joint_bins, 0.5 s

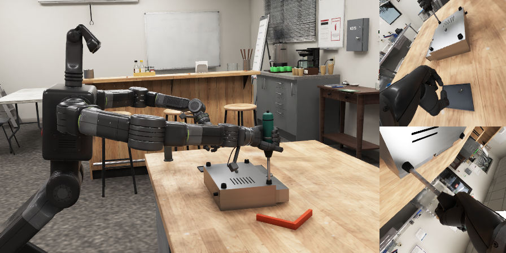R joints 92 53 -97 85 0 -15 -4, 734 -305 978, 93 -35 -8, 33 92 -19, 0, tips 37 66 101, 19 34 73, 6 32 73, -9 28 70, -20 27 69. L joints 92 45 -95 78 111 -50 -39, 586 193 839, 0 -1 -100, -47 88 -1, 4, tips 18 -33 106, 18 -61 108, 6 -43 74, -10 -40 66, -21 -39 59. Torso joints 226. Base. Camera 179 -1571 1303, 17 97 -19, 98 -18 -4

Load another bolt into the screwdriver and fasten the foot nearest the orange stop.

128 127 128 126 129 129 128 0 127 128 128 128 128 128 127 128 128 128 128 128 128 128 128 128 128 128 128 128 128 128 9 128 128 128 128 128 128 128 128 128 128 128 128 128 128 128 128 128 128 128
